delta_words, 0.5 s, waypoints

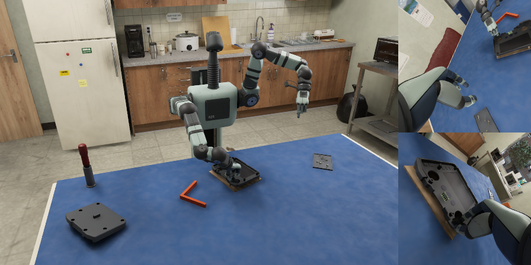R 132 802 1123, 5 100 -2, 72 -2 70, 2, tips 13 28 104, 14 48 105, 6 38 53, -9 36 47. L 479 578 1344, 0 100 1, 25 -1 97, 13, tips 13 -21 104, 13 -58 105, 6 -37 62, -8 -34 55. Base. Camera 1615, -1 44 90, 100 3 0

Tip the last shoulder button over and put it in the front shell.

R down 4 close 2t501511496i502489496m500500500r500500500 L right 0 open 1t500500500i500500500m500500500r500500500 B500500500
